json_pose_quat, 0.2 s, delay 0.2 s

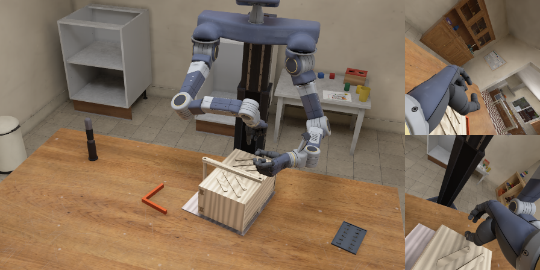R 299 66 223, -1 -5 -100, -97 26 0, 29, tips 15 25 124, 24 69 125, 6 69 125, -10 40 66, -21 39 59. L 563 113 320, 0 -100 9, -100 0 0, 12, tips 17 -28 107, 17 -66 107, 7 -43 74, -10 -40 66, -21 -39 60. Base. Camera 1864 284 1230, -81 -23 -53, -28 96 2
{"right": {"position": [0.299, 0.066, 0.223], "rotation": [0.019, 0.608, -0.794, 0.015], "gripper": 0.029, "thumb": [0.015, 0.025, 0.124], "index": [0.024, 0.069, 0.125], "middle": [0.006, 0.069, 0.125], "ring": [-0.010, 0.040, 0.066], "little": [-0.021, 0.039, 0.059]}, "left": {"position": [0.563, 0.113, 0.320], "rotation": [0.521, 0.478, -0.477, 0.522], "gripper": 0.012, "thumb": [0.017, -0.028, 0.107], "index": [0.017, -0.066, 0.107], "middle": [0.007, -0.043, 0.074], "ring": [-0.010, -0.040, 0.066], "little": [-0.021, -0.039, 0.060]}, "base": [0.000, 0.000, 0.000]}

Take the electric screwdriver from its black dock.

{"right": {"position": [0.299, 0.066, 0.222], "rotation": [0.020, 0.607, -0.794, 0.014], "gripper": 0.087, "thumb": [0.015, -0.008, 0.124], "index": [0.021, 0.100, 0.126], "middle": [0.005, 0.100, 0.127], "ring": [-0.012, 0.070, 0.115], "little": [-0.023, 0.053, 0.097]}, "left": {"position": [0.564, 0.113, 0.320], "thumb": [0.017, -0.027, 0.106], "middle": [0.007, -0.044, 0.073], "ring": [-0.010, -0.041, 0.066], "little": [-0.022, -0.039, 0.060]}}
